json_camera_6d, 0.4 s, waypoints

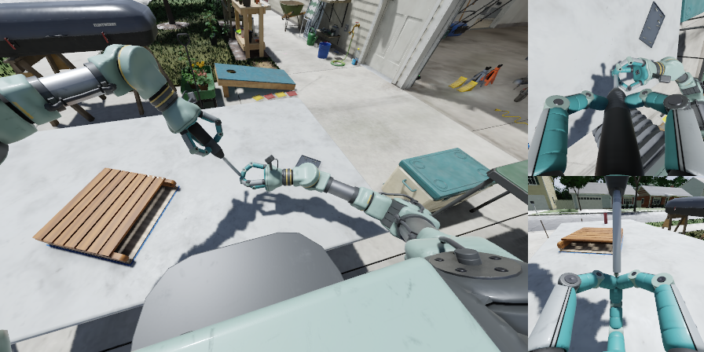R -83 8 626, -99 2 16, 14 -35 93, 0, tips 0 -7 133, 7 4 133, -6 4 132. L -154 -89 522, 50 57 66, 79 -61 -6, 28, tips 0 22 133, 16 -11 132, -21 -11 132. Base. Head -15 50. Camera 1356, 0 -63 -77
{"right": {"position": [-0.083, 0.008, 0.626], "rotation": [-0.078, -0.937, -0.339, 0.141, -0.347, 0.927], "gripper": 0.000, "thumb": [0.000, -0.007, 0.133], "index": [0.007, 0.004, 0.133], "middle": [-0.006, 0.004, 0.132]}, "left": {"position": [-0.154, -0.089, 0.522], "rotation": [-0.367, -0.547, 0.752, 0.787, -0.614, -0.062], "gripper": 0.028, "thumb": [0.000, 0.022, 0.133], "index": [0.016, -0.011, 0.132], "middle": [-0.021, -0.011, 0.132]}, "base": [0.000, 0.000, 0.000], "head": [-0.262, 0.881]}

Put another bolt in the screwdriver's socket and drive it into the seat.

{"right": {"position": [-0.083, 0.008, 0.625], "rotation": [-0.078, -0.937, -0.340, 0.141, -0.348, 0.927], "gripper": 0.000, "thumb": [0.000, -0.005, 0.131], "index": [0.002, 0.001, 0.129], "middle": [-0.002, 0.001, 0.129]}, "left": {"position": [-0.146, -0.091, 0.518], "rotation": [-0.378, -0.560, 0.737, 0.805, -0.592, -0.037], "gripper": 0.013, "thumb": [0.000, 0.006, 0.121], "index": [-0.001, 0.002, 0.118], "middle": [-0.003, 0.002, 0.119]}, "base": [0.000, 0.000, 0.000], "head": [-0.260, 0.881]}
